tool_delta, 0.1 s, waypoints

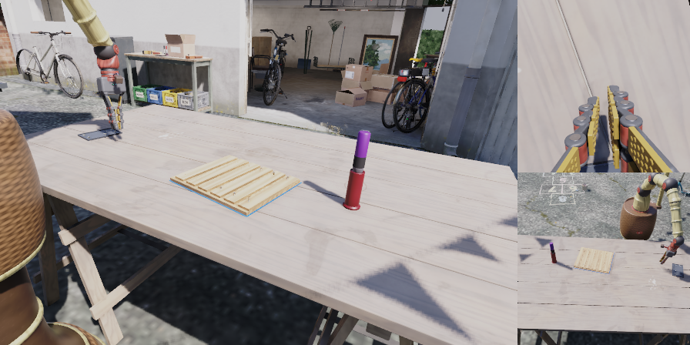R -545 361 1221, 9 98 -20, -70 -8 -71, 10. Base. Camera 437, 2 41 91, 100 -4 0

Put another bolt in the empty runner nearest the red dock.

R432503495503493487500 B500501500
